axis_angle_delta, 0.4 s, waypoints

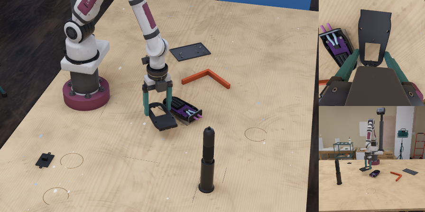R 295 -84 63, 0 -1 -100, -79 -61 1, 69. Camera 686 -1460 1160, -21 77 -60, 96 26 -1

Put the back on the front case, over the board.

position: 1.0 5.1 0.6; rotation: 0.02 0.00 1.00 20.2; gripper: 5.9
